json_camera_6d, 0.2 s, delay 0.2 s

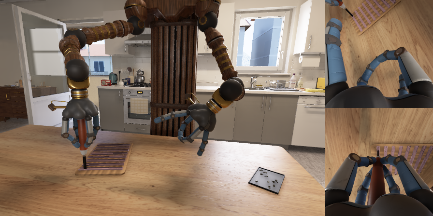R -312 136 730, 0 98 20, 69 -14 71, 22, tips 0 -24 177, 20 -1 178, 1 17 178, -21 2 177. L 71 127 771, -67 69 27, -6 -41 91, 0, tips 0 7 162, 126 0 172, 1 -8 162, -126 0 172. Base. Camera 408, 1 -98 -20
{"right": {"position": [-0.312, 0.136, 0.730], "rotation": [-0.728, -0.139, 0.671, 0.686, -0.144, 0.714], "gripper": 0.022, "thumb": [0.000, -0.024, 0.177], "index": [0.020, -0.001, 0.178], "middle": [0.001, 0.017, 0.178], "ring": [-0.021, 0.002, 0.177]}, "left": {"position": [0.071, 0.127, 0.771], "rotation": [-0.738, -0.595, -0.318, -0.062, -0.410, 0.910], "gripper": 0.000, "thumb": [0.000, 0.007, 0.162], "index": [0.126, 0.000, 0.172], "middle": [0.001, -0.008, 0.162], "ring": [-0.126, 0.000, 0.172]}, "base": [0.000, 0.000, 0.000]}

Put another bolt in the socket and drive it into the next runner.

{"right": {"position": [-0.312, 0.159, 0.738], "rotation": [-0.727, -0.140, 0.672, 0.686, -0.151, 0.711], "gripper": 0.007, "thumb": [0.000, 0.003, 0.160], "index": [-0.022, 0.000, 0.147], "middle": [0.000, -0.023, 0.147], "ring": [0.017, 0.000, 0.149]}, "left": {"position": [0.025, 0.115, 0.776], "rotation": [-0.658, -0.747, -0.097, 0.150, -0.256, 0.955], "gripper": 0.000, "thumb": [0.000, 0.005, 0.161], "index": [0.127, 0.000, 0.171], "middle": [0.001, -0.006, 0.160], "ring": [-0.126, 0.000, 0.172]}, "base": [0.000, 0.000, 0.000]}
